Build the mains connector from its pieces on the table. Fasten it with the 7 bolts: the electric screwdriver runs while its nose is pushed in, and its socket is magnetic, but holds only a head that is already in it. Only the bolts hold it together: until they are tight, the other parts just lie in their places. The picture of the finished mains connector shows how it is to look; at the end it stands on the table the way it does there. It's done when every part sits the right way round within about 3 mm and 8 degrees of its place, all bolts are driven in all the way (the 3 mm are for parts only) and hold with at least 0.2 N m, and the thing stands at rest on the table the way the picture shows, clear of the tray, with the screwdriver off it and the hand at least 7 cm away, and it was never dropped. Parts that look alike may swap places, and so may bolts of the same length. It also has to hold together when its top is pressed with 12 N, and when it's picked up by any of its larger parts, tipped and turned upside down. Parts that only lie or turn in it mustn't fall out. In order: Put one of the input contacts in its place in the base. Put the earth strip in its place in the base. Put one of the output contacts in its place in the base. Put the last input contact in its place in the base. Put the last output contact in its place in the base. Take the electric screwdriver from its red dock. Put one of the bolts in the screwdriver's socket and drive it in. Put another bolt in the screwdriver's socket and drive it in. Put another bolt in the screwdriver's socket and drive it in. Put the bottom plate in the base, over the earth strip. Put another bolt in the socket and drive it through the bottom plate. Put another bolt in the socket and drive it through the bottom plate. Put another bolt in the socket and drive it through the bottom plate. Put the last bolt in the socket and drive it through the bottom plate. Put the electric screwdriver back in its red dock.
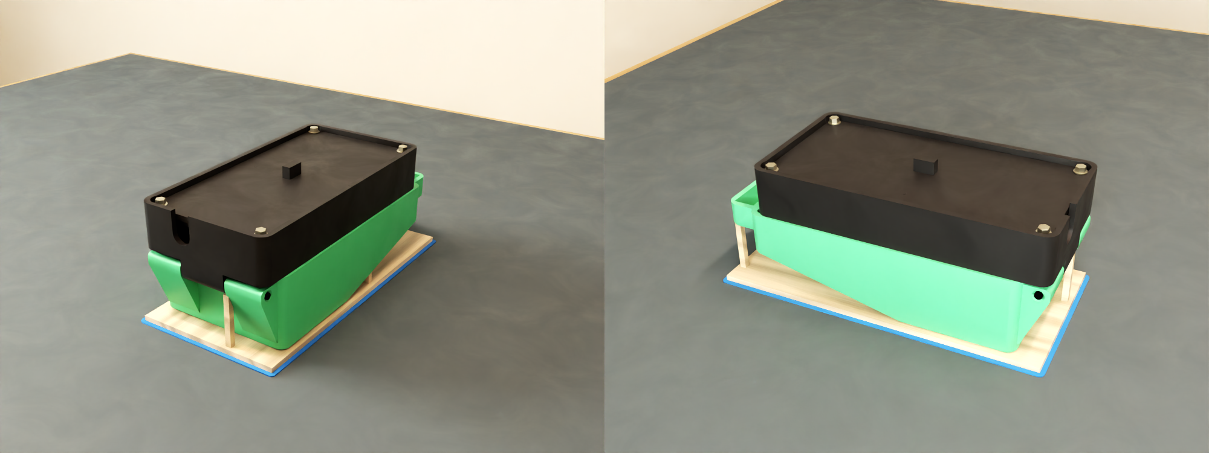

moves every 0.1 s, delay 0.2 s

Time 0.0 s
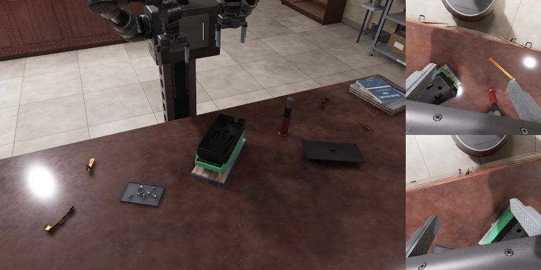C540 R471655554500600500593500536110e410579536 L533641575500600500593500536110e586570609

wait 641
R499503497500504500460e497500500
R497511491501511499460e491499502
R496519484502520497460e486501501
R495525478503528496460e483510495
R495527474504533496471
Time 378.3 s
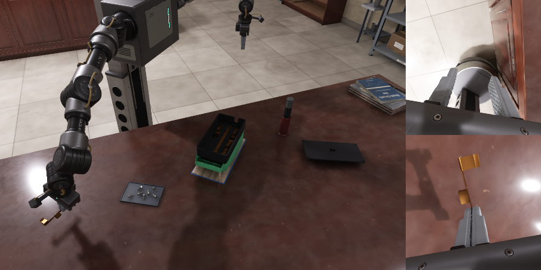C540 R381721411471594515416467544000e404634458 L556672638500600500491500400050e550583696

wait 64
R501499501 L500500500500500500490
R511500502501498498500 L499499495
R523501505501496495500 L498498490499500500500
R538502508502493492500 L498497487498500500500
R547501511502491490500 L497497486498499501500
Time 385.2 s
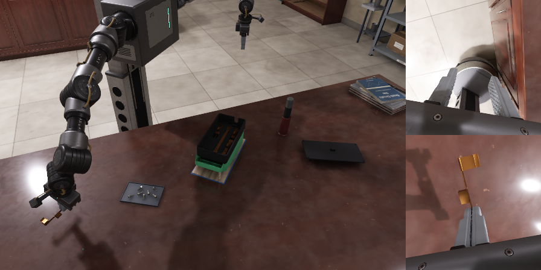C540 R383721412472595515415468543000e402632458 L556672637500600500491500400040e550583694

R555501513503490488500 L496496483498499501500
R557501514503490488500 L496496480497499501500
R558500515504489488500 L496495477496499501500
R556496517504489489500 L496495475496499501500
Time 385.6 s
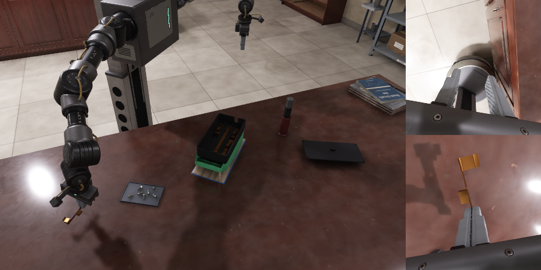C540 R402721416484597516407480531000e399628458 L554670631499600497492497400040e551583690

R555492518504490489500 L496495475496499501500
R554491519504490489500 L495495475495499501500
R553488520504489489500e508493499 L495495475495499501500e501497489
R551485521504489490500 L495495474495499501500
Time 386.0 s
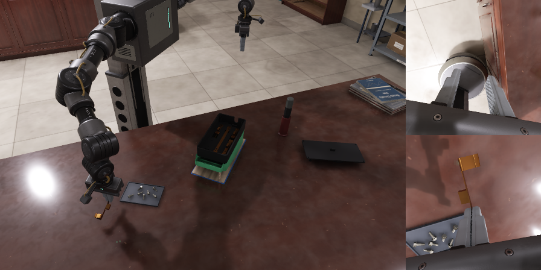C540 R424720422496598519402493516000e401626458 L553668621498600492493492401040e552582685

R549483522504490490500 L495495474494499501500
R549484524505490490500e512492499 L495495474494498501500
R548484525505489490500 L495495474494498501500
R548483527505489491500 L495495473494499501500
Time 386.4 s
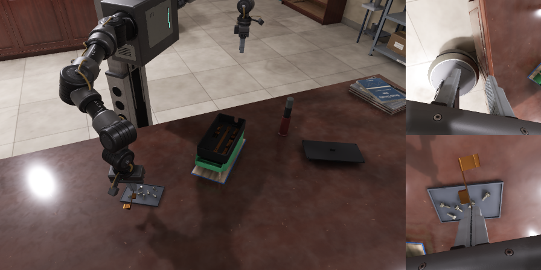C540 R445714431506597524400506501000e404624457 L551667610497599485495484401040e553582680

R545483527505489491500 L495496474494499502500
R545480529505489490500 L495495474494499502500
R543479530505489490500e514490500 L495494474494498502500
R542478532505489491500 L494494474494498502500e500501490
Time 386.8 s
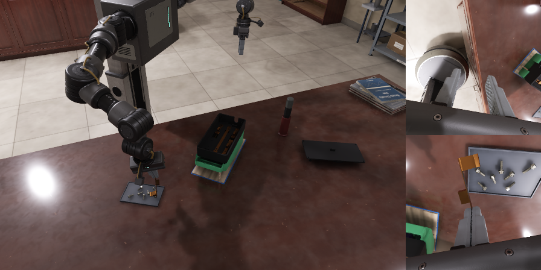C540 R463707442514594532403519487000e410622457 L549665600495597477497477403040e554583676

R542478533505488492500e518490500 L495494474494498501500
R541480536506488492500 L495496475494499501500
R540476536506488491500 L495493474493499502500e502502490
R538477537506489491500e520495502 L495493475494499502500
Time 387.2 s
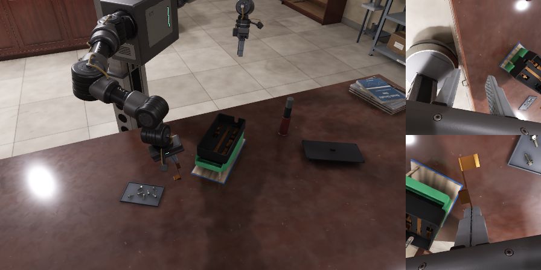C540 R480699454519589541409532473000e417618457 L547663589494595469500469405040e553585671

R537479537505488491500 L495494475494498502500e503502488
R537481537506488492500e524500503 L495495474494499502500
R536480538506487492500 L495496474494499502500
R535476540506487492500 L496492474494499501500
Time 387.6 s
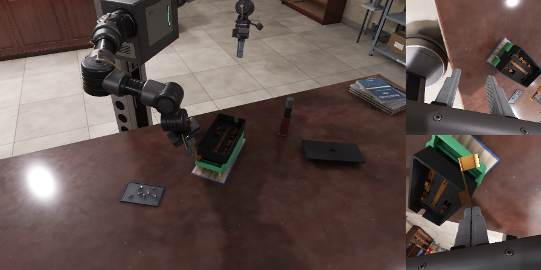C540 R496690469522583551419545462000e426617458 L545660579492592461503462408040e555586666

R531477543506487492500 L495495475495498501500
R529478543506487492500 L495495475495499502500
R528478543506486492500 L495495474495499502500
R527478544506486492500 L495495474495499501500
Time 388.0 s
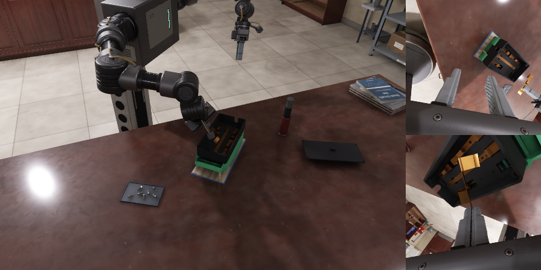C540 R509681485520577561432556452000e436615460 L543658569491589455505455411040e555587661

R525479546507485492500 L495496475496499501500e499500484
R523480548507485493500 L495496477496499501500
R520482550507485493500 L496498479496499501500
R518483551506485493500 L496500480497499501500
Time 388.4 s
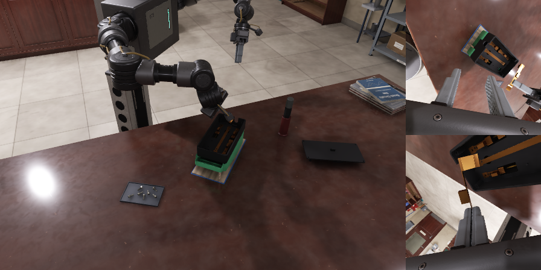C540 R520673503514569571449567446000e448614464 L541656559489586450507450414040e554588654

R516486552507484492500 L497501481498500501500
R514490551507483493500 L497500482498500501500
R511493548507483493500 L497502486
R510495543506485494500 L498505491
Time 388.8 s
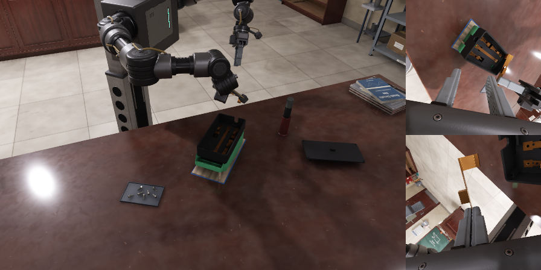C540 R526667524504561579469576443000e460614471 L540656550488584446509447416040e554590649

R507497534505488495500 L499506495
R504498526503491497500 L499506495
R502498514502495498500 L499504496
hold
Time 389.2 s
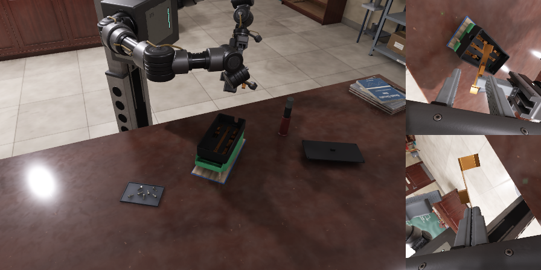C540 R530665539493555583486582444000e470615477 L539658547488583446509446416040e554592646

hold
hold
hold
R500500500
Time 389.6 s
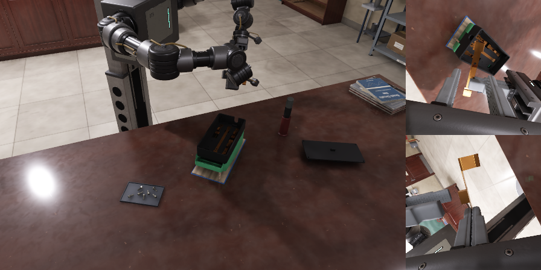C540 R530665542491554583488583445000e471615478 L539659546488583446509446416040e554592645

hold
hold
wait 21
L499502499499500500482
L498508495
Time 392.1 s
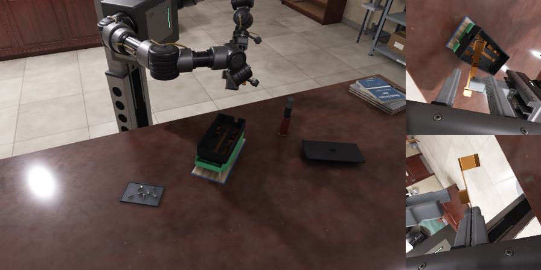C540 R530665542491554583488583445000e471615478 L539659546488583446509446416040e554592645

L498512492
L498513492500499499500
L498510494
L498508495
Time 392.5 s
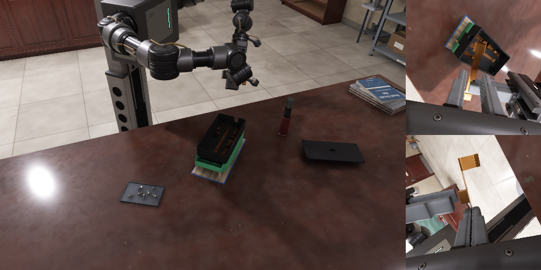C540 R530665542491554583488583445000e471615478 L538663544489583445509446417022e554595643

L499506497
L500503498
hold
hold
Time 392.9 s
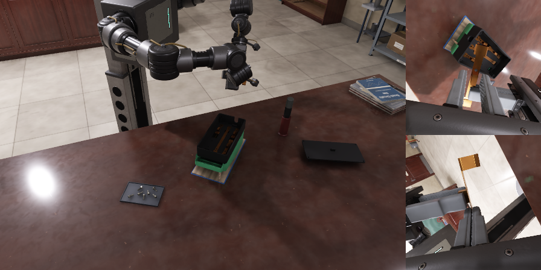C540 R530665542491554583488583445000e471615478 L538665542489583445509446417022e554597641

L499499500499500500478
hold
L500500501
hold
hold
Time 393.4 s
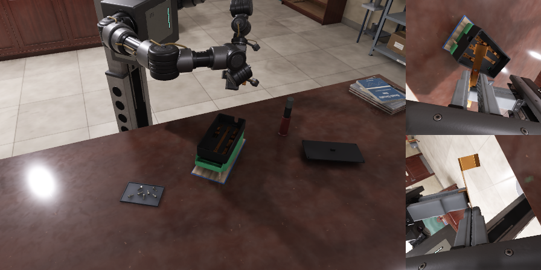C540 R530665542491554583488583445000e471615478 L537665542489582444509445417007e554597641

hold
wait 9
R500500500500500500516
hold
hold
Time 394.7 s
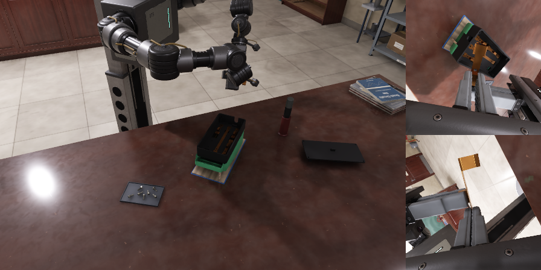C540 R530665542491554583488583445002e471615478 L538665542489582444509445417007e554597642

R499499500
hold
R500498497
R501495492
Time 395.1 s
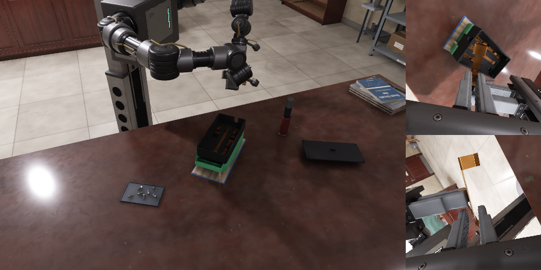C540 R530665542491554583488583445016e471615478 L538665542489582444509445417007e554597642

R502492486
R502489482
R502488481
R501490484
